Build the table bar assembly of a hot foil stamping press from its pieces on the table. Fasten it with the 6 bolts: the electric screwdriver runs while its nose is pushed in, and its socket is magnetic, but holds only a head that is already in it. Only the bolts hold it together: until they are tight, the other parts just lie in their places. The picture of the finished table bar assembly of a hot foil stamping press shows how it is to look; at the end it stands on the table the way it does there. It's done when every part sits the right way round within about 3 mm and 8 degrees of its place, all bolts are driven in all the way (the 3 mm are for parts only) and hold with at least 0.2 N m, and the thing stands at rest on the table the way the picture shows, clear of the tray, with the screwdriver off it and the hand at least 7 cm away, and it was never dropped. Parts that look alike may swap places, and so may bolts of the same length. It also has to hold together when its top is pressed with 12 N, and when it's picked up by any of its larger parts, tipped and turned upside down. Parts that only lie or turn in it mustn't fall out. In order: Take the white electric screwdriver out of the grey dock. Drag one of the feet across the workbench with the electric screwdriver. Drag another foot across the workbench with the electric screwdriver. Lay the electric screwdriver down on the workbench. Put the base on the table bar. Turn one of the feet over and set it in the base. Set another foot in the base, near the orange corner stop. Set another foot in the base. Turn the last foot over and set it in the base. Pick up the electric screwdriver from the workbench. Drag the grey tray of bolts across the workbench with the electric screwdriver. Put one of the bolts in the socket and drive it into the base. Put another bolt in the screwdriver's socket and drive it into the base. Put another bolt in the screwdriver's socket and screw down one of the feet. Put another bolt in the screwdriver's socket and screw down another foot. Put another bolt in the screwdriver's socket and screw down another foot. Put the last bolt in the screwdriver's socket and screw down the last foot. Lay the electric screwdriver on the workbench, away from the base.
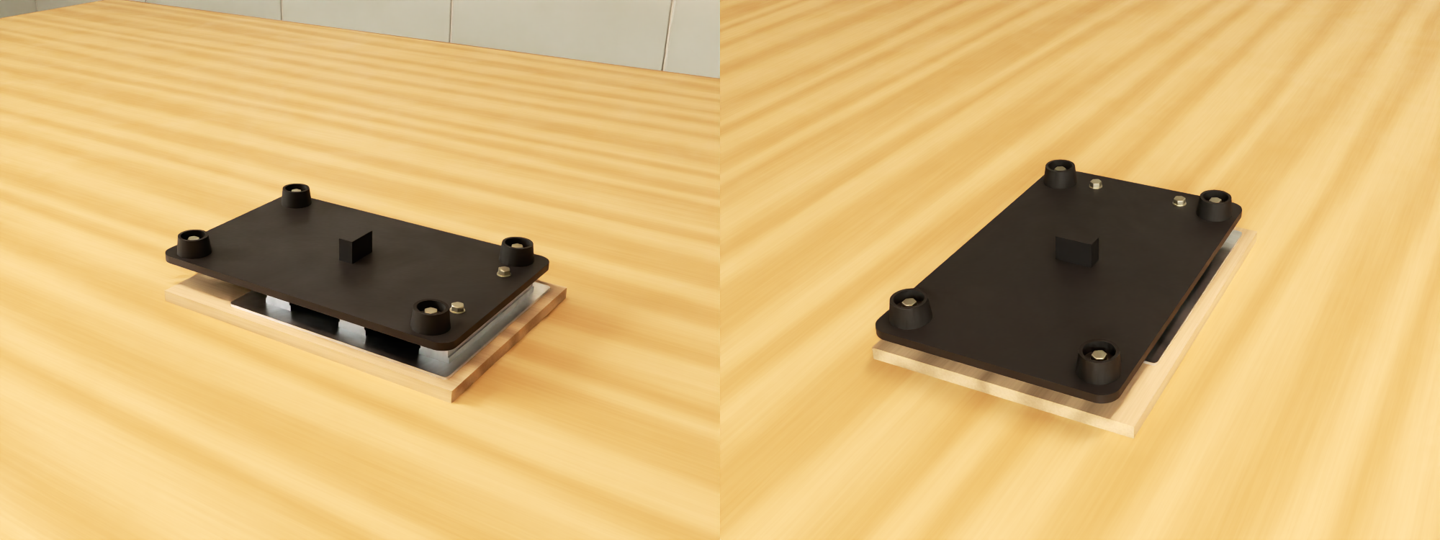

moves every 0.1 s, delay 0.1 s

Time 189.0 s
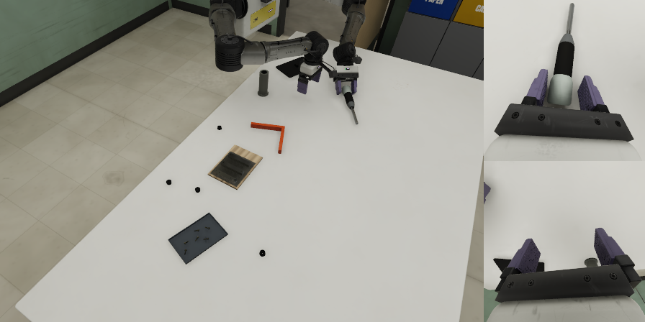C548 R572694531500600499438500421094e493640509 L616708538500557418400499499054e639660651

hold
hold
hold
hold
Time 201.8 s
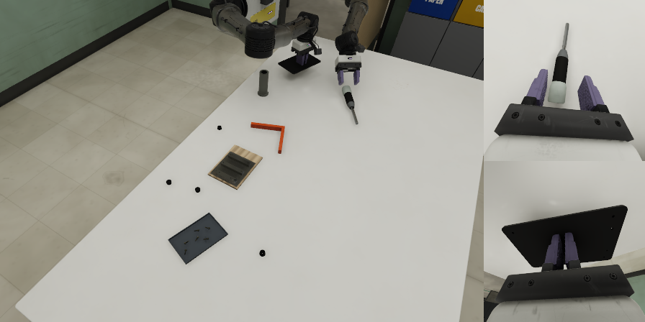C548 R571695572500600500420500441008e513636514 L616695538500557418400499499054e640649651

R501498449499497500500
R501498448499497501500
R502495447500497500500
R503496448500497500500
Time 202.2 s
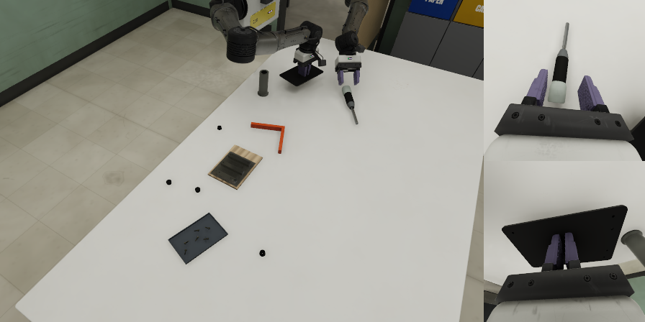C548 R571695550500600500423500437008e499637510 L616695538500557418400499499054e640649651

R502498448500497500500
R497500450499497500500e480501498
R489500451499498500500
R482500454500497500500
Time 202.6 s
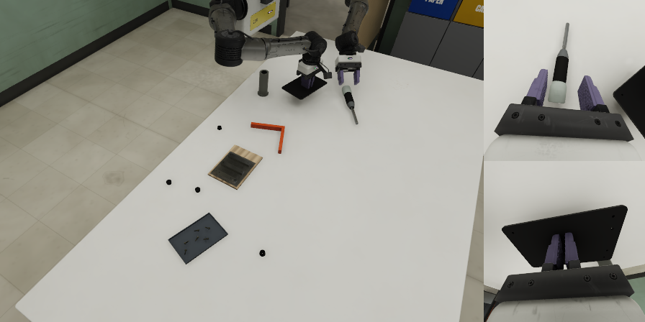C548 R570695529500600500426500433008e489639509 L616695538500557418400500499054e640649651

R478499456500497500500
R476499457500497500500e473501500
R476497456500497500500
R475497456499497500500
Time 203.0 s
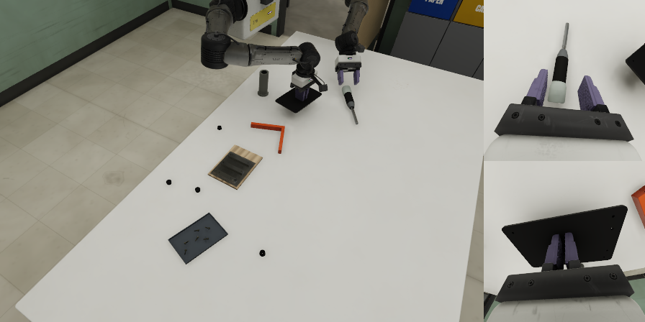C548 R560695510500600500429500429008e477640509 L616695538500557418400499499054e640649651

R475499456499497501500
R475498457500497501500
R475497457500498500500
R475497456500498500500e487500502
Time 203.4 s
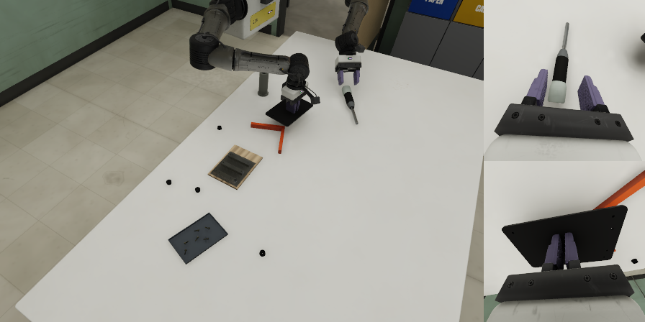C548 R549695491500600500433500426008e469642510 L616695538500557418400499499054e640649651

R475498455500497500500
R476498455499497500500
R475498455499497500500
R474497456500497501500
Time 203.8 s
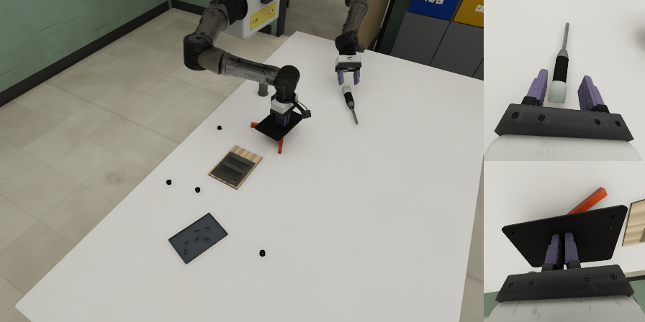C548 R538695472500600500436500423008e465643511 L616695538500557418400499499054e640649651

R472496456500497501500e502498500
R469496459499497500500
R465496464499497500500
R460498469500497501500
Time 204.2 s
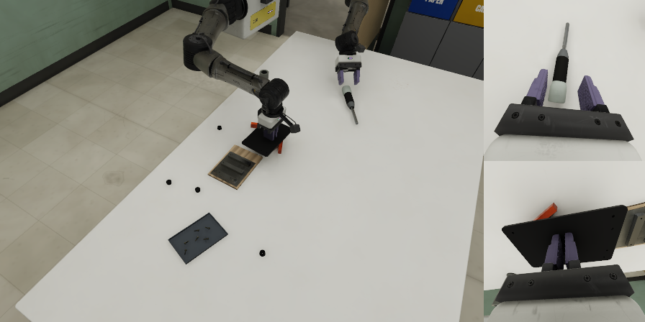C548 R525694454500600500440500420008e465643511 L616695538500557418400500499054e640649651

R458499472500497501500
R459501474499497500500
R463503475499497500500
R473509480
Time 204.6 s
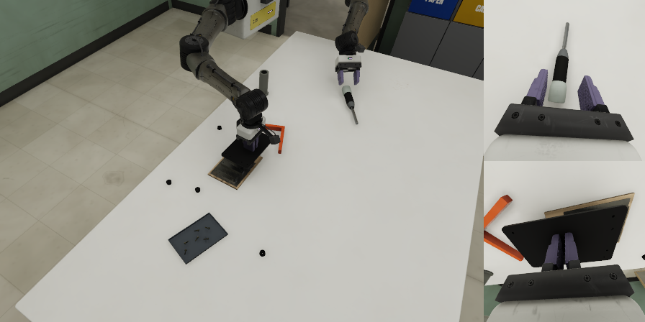C548 R505696442500600500444500417008e462645511 L616695538500557418400499499054e640649651

R487517490500499501500
R497519498e503504499
R502515500
R502508499
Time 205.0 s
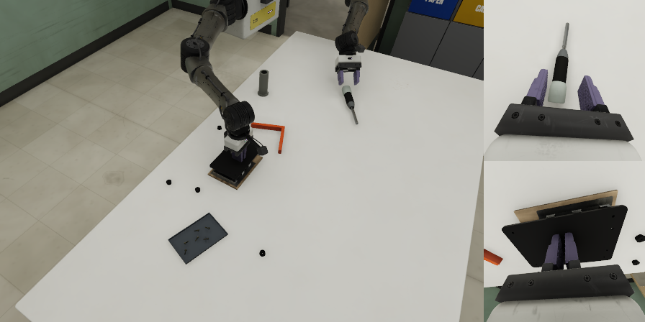C548 R501702439499600500445500416008e463647511 L616695538500557418400499499054e640649651

hold
hold
hold
hold
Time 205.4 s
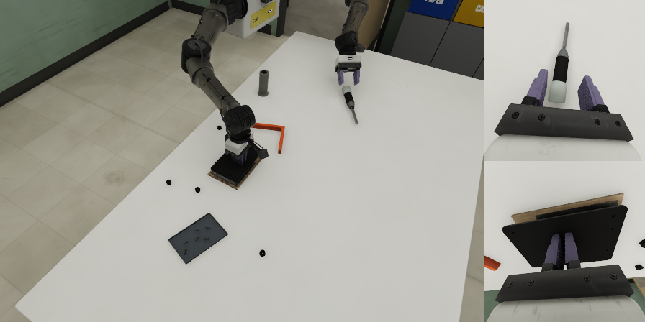C548 R502704439499600500445500416008e464647511 L616695538500557418400499499054e640649651

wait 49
R500499500
R500502500499499499500
R499503499
R499503499500500500500
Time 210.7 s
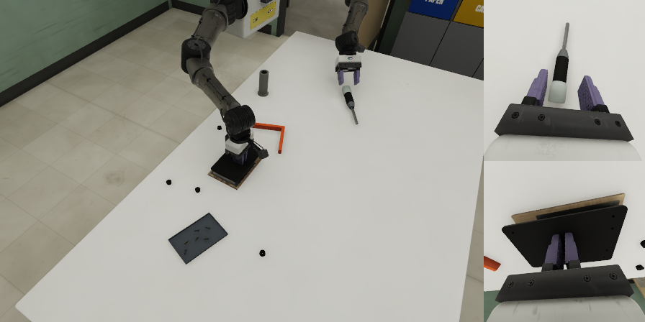C548 R501705439500600499446499416008e463648511 L616695538500557418400499499054e640649651

hold
R501501500
R501501500
R500501500
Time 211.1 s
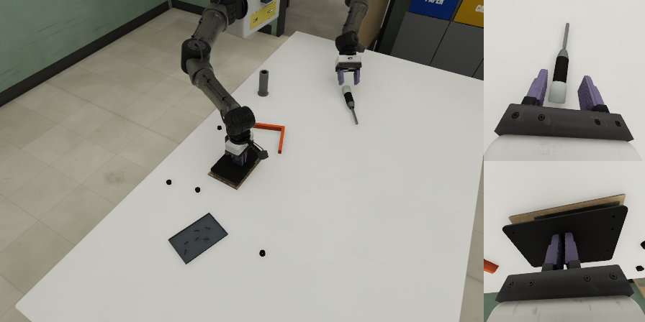C548 R501706439499600499445499416008e463648511 L616695538500557418400499499054e640649651

R500501500
hold
hold
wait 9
R500500501
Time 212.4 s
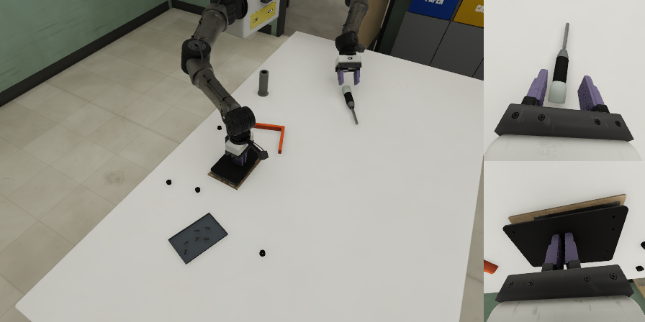C548 R501706439499600499445499416008e463648511 L616695538500557418400499499054e640649651

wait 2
R500500501
hold
R499500501
hold
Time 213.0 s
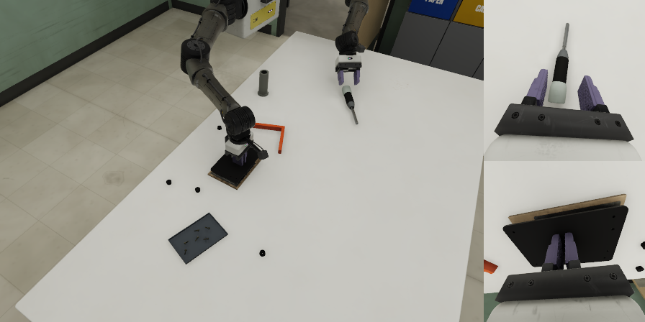C548 R501706439499600499446499416008e463648511 L616695538500557418400499499054e640649651

R500501501
hold
R500500500
hold
hold
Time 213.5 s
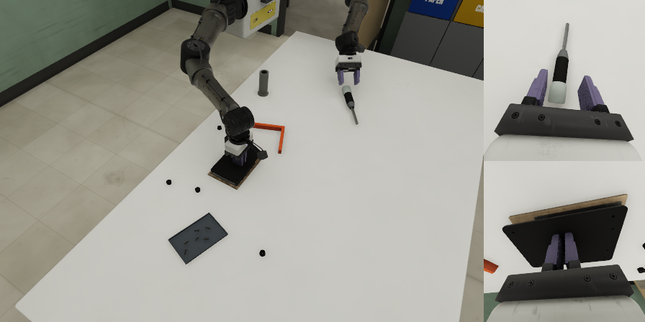C548 R501706439500600499445500416008e463648511 L616695538500557418400499499054e640649651

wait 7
R500500500500500500522
R500502500
hold
hold
hold
hold
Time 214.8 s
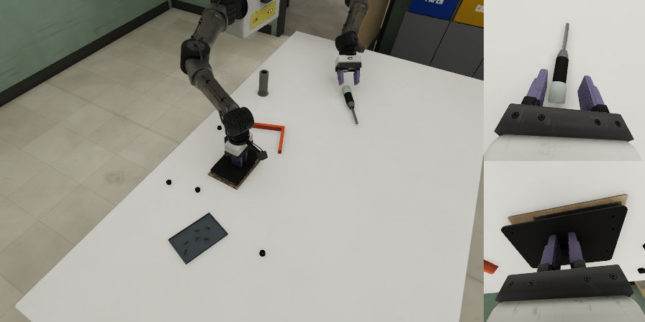C548 R501707439500600499445500416026e463648511 L616695538500557418400499499054e640649651

hold
hold
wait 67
R500498501500500500504
R501494501
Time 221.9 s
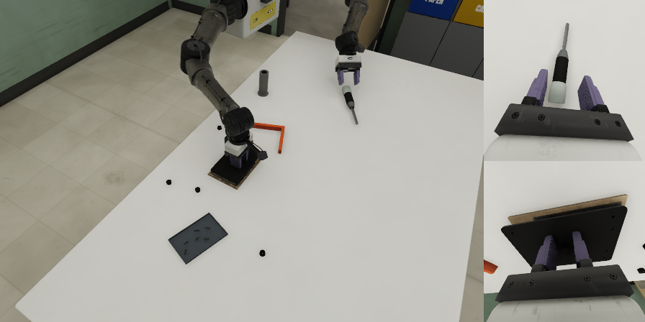C548 R501707439500600500445500416030e463648511 L616695538500557418400499499054e640649651

R500486500500498501500
R499475500500494501500
R492472498501488503500
R480478495503480505500
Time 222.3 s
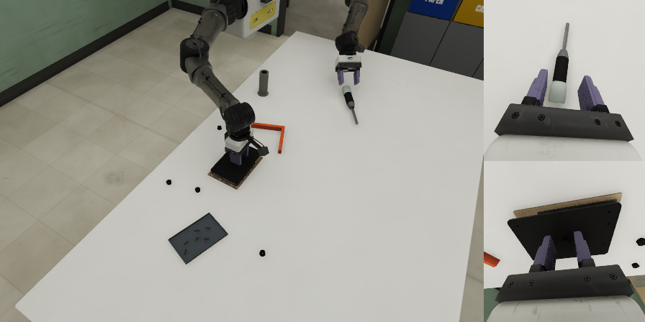C548 R501699440499600500451499413033e462645511 L616695538500557418400499499054e640649651

R468487490503474507500
R461495486502471508500
R458500484501471509503
R457501484500471509500
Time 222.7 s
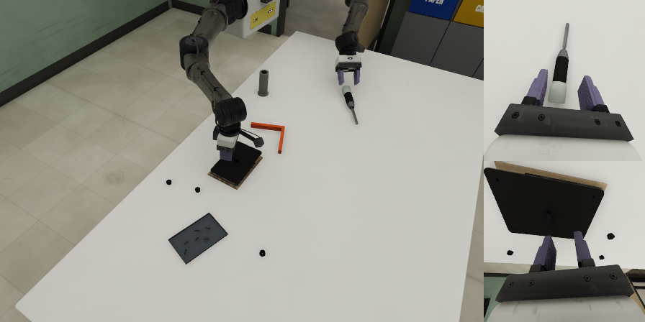C548 R487694435488599501487500401033e463645511 L616695538500557418400499499054e640649651

R457501484499470508500
R457501484498470508500
R456501484498471509503
R456502484497471508496e486499504
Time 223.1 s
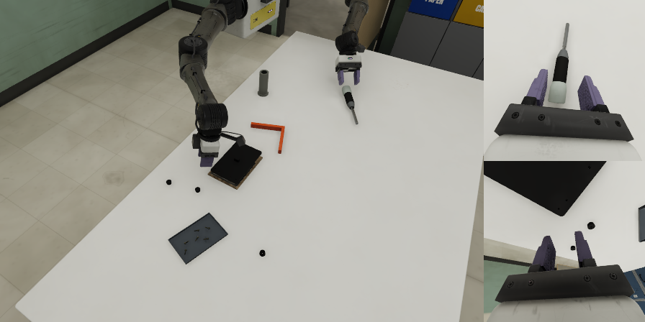C548 R468694429478597492531499405036e460645512 L616695538500557418400499499054e640649651

R456502484496471507500
R454502484494471507500
R456503485494471506506
R462504486494472505500
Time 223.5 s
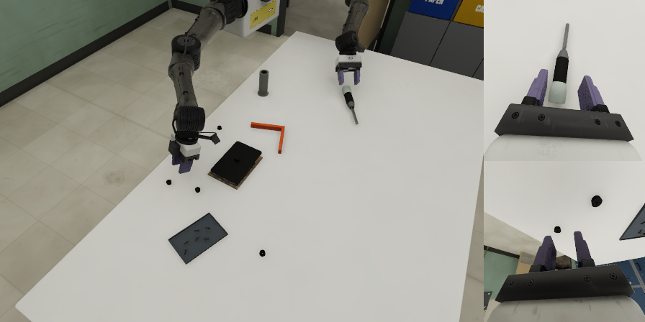C548 R449695422474594476568500426032e451646515 L616695538500557418400499499054e640649651

R474509489495477504500
R488518494497487502500
R499522498498494501500
R503517500
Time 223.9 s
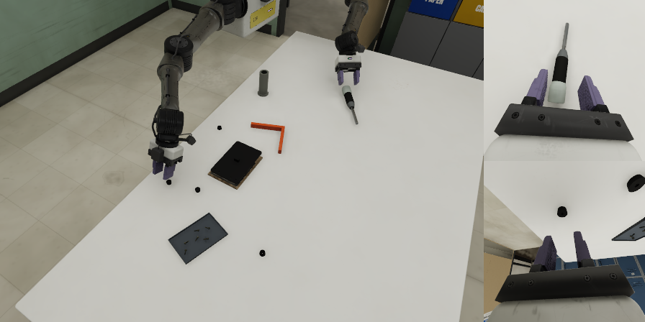C548 R439701419478591465585501448032e448649516 L616695538500557418400499499054e640649651

R501510500
R500504500
R500501500
hold
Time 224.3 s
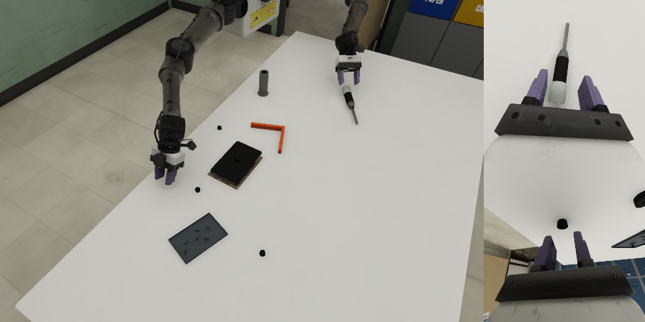C548 R440705419478590464586500449032e448649516 L616695538500557418400499499054e640649651

hold
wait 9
R500501500500500500497
R501504501
R501508501500500500506
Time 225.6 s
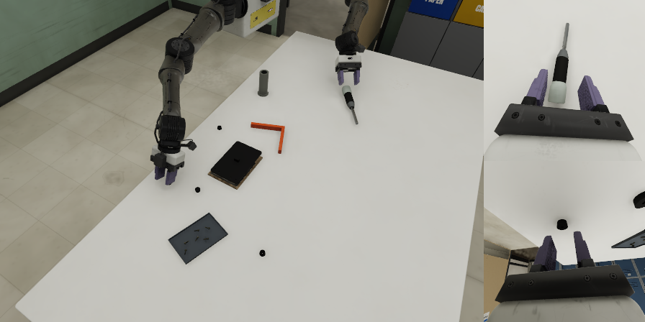C548 R440705419478591464586500449032e448650516 L616695538500557418400499499054e640649651

R501510500
R501510499
hold
hold
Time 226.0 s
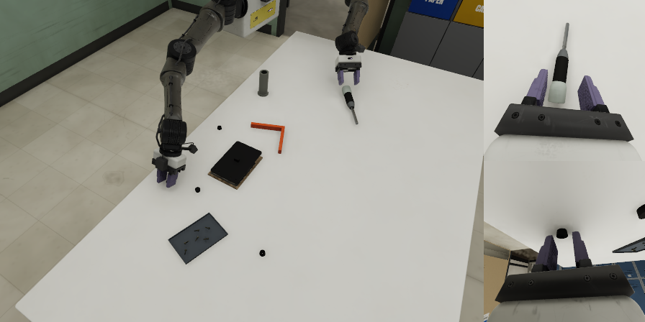C548 R441709419478591464586500449028e450651516 L616695538500557418400500499054e640649651

R499500500
hold
hold
hold
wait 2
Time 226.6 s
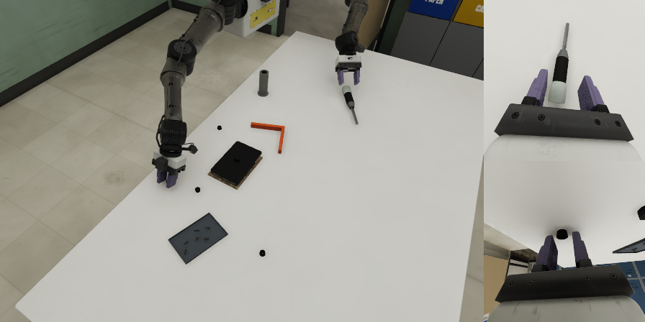C548 R441709419478591464586500449028e450651516 L616695538500557418400499499054e640649651

R500500500500500500472
hold
hold
hold
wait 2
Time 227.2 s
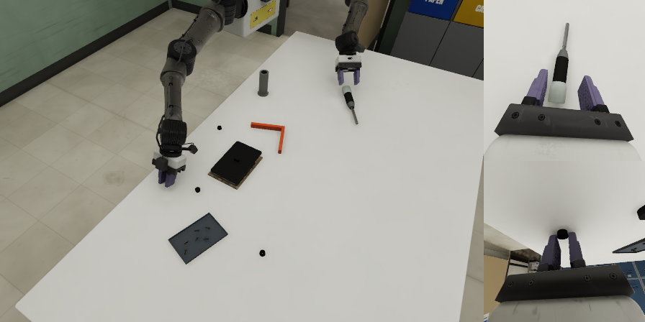C548 R441709419478591464586500449017e450651516 L616695538500557418400499499054e640649651

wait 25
R500498499 L500498500
R499493499 L500493501
R501485500 L500489501
R504475504501500499500 L499488500
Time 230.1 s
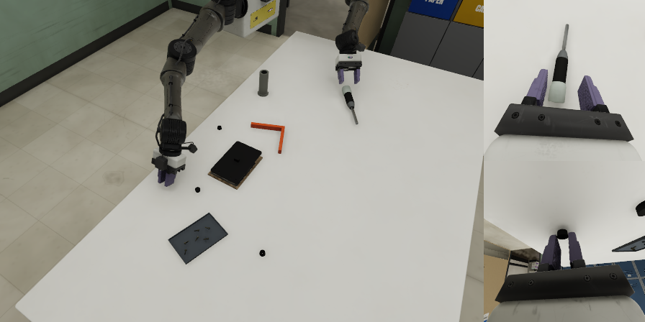C548 R441706419478591464586500449017e449650516 L616692538500557418400500499054e640647651

R513475510503500498500 L499491500
R526487519506499497500
R539499526508498495500 L501499500
R546505531509498494500
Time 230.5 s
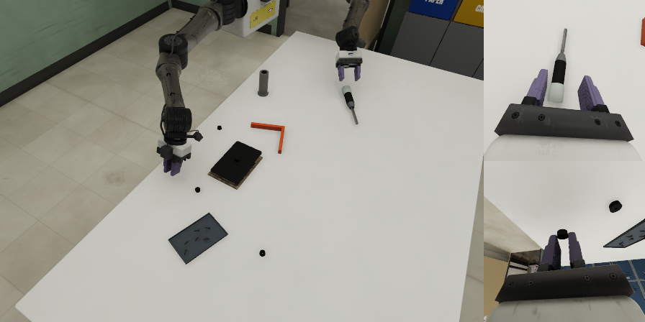C548 R451699426482594470586500450017e442647519 L615690538500557418400499499054e640645651

R548505534510498494500
R547503536511498495500
R546502537511498495500
R545501538511497494500
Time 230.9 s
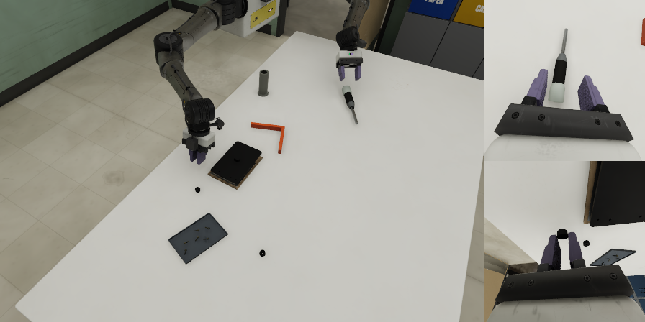C548 R471700440490598483588500452017e438646521 L616690538500557418400499499054e640645651

R545500539511497494500
R544500540511498495500
R543499542511498495500
R540498544512498494500
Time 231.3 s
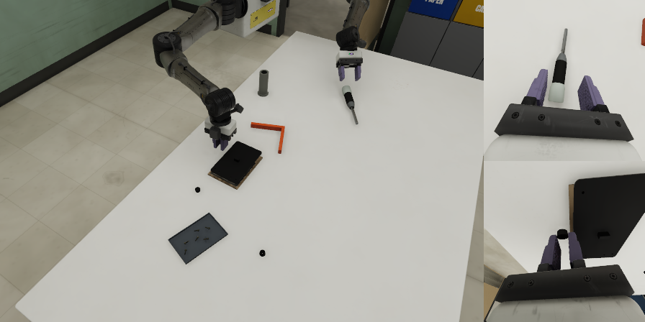C548 R490700457498600497590500456017e438646521 L616690538500557418400499499054e640645651

R538497545512498494500
R537496546512497495500
R536496547512497495500
R535494547512498495500
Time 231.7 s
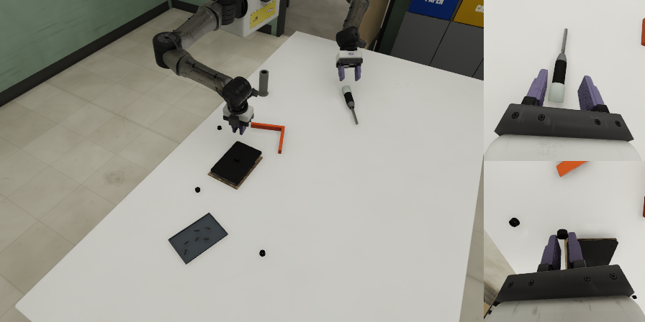C548 R505698476506599513591500459017e439646521 L616690538500557418400499499054e640645651

R533493548512498495500e505497497
R532493549512497495500
R530493550512497495500
R529492551513498495500
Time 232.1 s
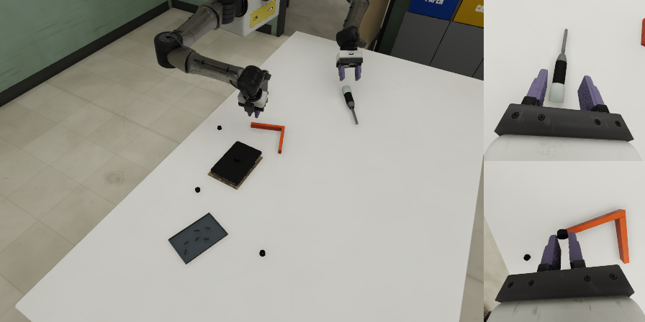C548 R519695497512595529593500463017e440646520 L616690538500557418400500499054e640645651

R527490552513498495500
R525489553513497495500
R523488553513497495500e507497497
R520488554513498496500
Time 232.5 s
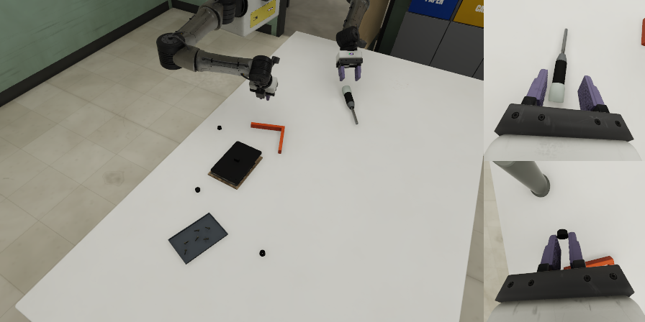C548 R530690519517587546594500466017e443646518 L616690538500557418400500499054e640644651

R518487555514498496500
R517485555514497495500
R516482554514497495500e509499496
R514482553514498496500
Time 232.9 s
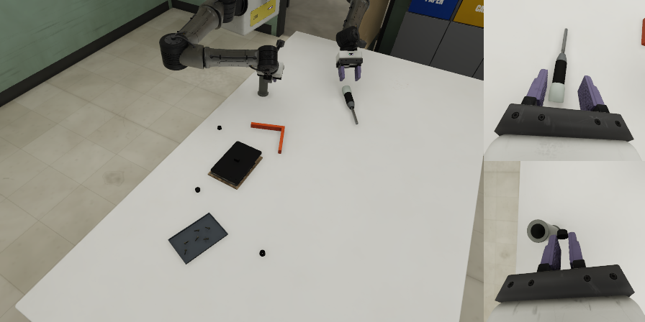C548 R537682545520574564596500470017e446646517 L616690538500557418400499499054e640644651

R512482553515498496500
R509481555515497496500e511500495
R506479556515497496500 Le501505501
R505476554515497496500e513499495
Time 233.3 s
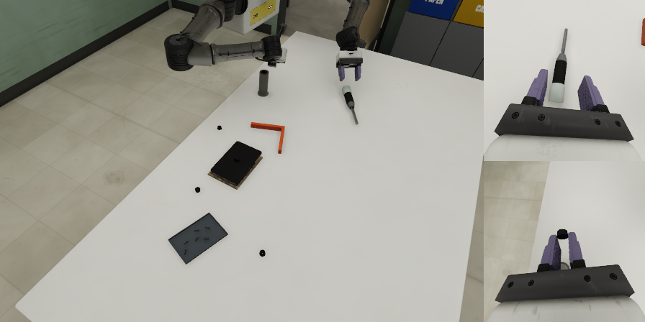C548 R541675565521561577597500474017e451646515 L616690538500557418400500499054e640645651

R502476550515498497500
R501479541512498497500
R500487531510498498500
R500490521507499499500e507499497
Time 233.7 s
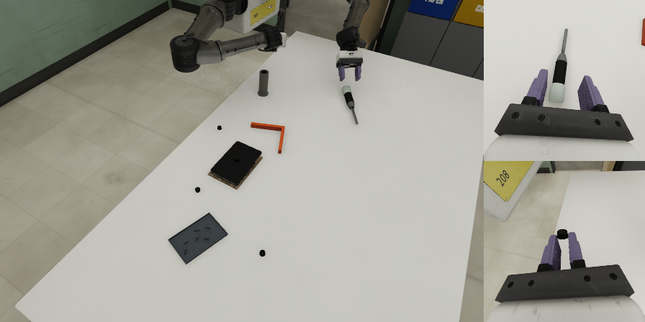C548 R541667583520546587597500478017e456646513 L616690538500557418400499499054e640645651

R500495511504500499500
R500498504
hold
hold
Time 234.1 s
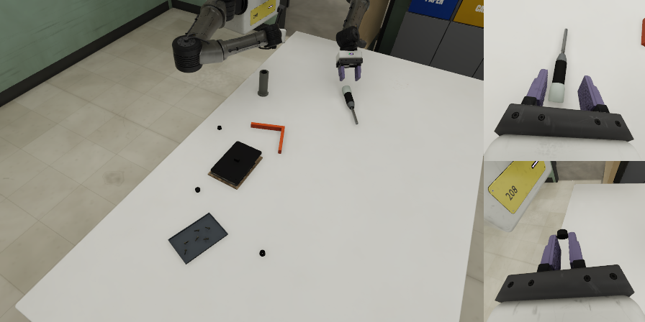C548 R541665586520543588598500478017e457645513 L616690538500557418400499499054e640645651

R500500500
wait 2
B500500498
B501500494
B502501489
B503501485
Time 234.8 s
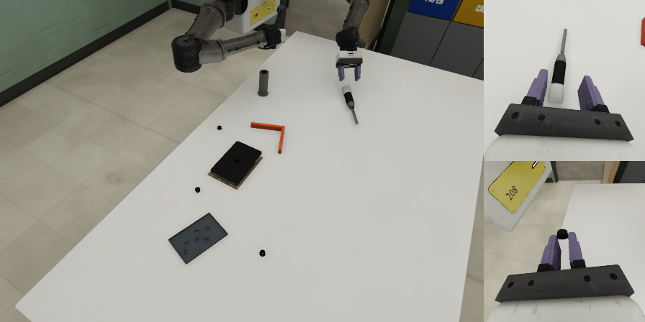C548 R540665586521543588597500477017e455645514 L615690537499557418400499501054e641645649

B503500481
B504500476
B505501471
B506501467
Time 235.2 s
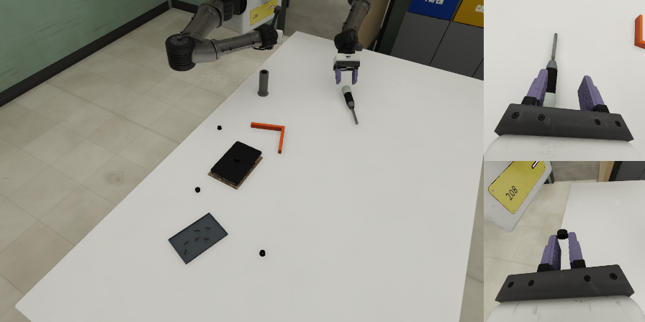C548 R537665583527543586596500471017e446645517 L608690530494557418400499507054e641645639

B507501463
B509502459
B511503454
B512504450
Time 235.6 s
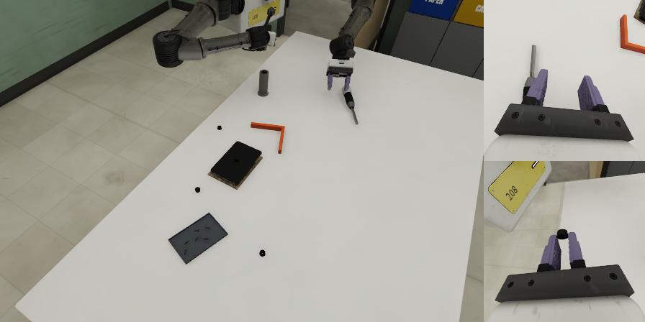C548 R532665580537543583592500460017e433645525 L596690518485557419402499518054e642645622

B513505447
B515505443
B516507440
B518509437
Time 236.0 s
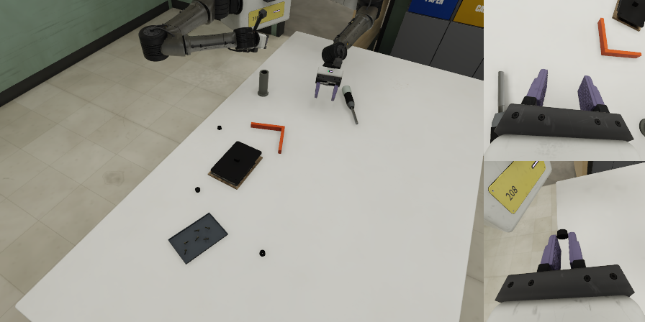C548 R524665574551543574582500443017e419645537 L576690502470557423407499536054e641645598

B520510433
B521512430
B521515428
B522517425
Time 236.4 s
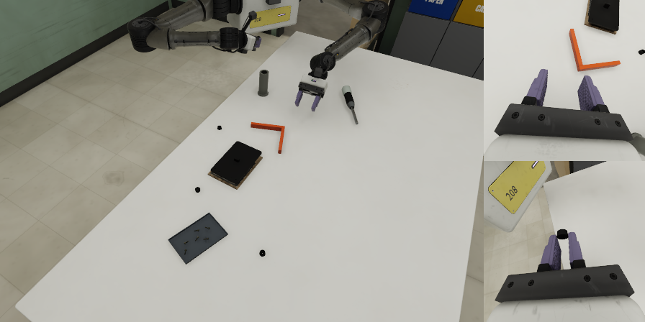C548 R518665570566543562569500428017e407645556 L554690489455557431416499555054e637645570

B524520422
B524523421
B524525419
B524528417
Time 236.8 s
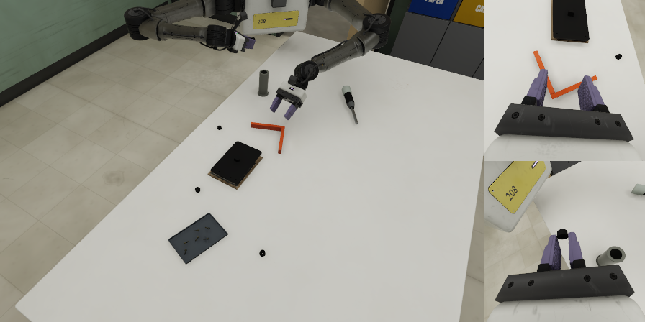C548 R514665568577543547553500415017e402645581 L532690481442557442429499571054e628645540

B523531415
B521533414
B519535414
B518538413
